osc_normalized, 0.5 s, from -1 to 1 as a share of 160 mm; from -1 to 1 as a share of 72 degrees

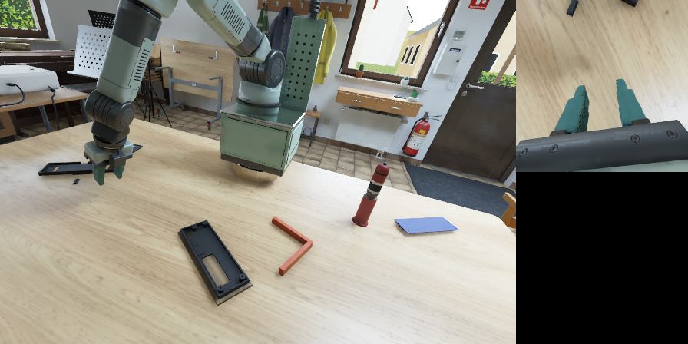R 404 -305 76, -8 -36 -93, -97 24 0, 40. Camera 804 249 458, -84 -25 -49, -35 93 12

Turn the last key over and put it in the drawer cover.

[-0.035, -0.522, -0.111, -0.248, -0.015, 0.385, 0.16]
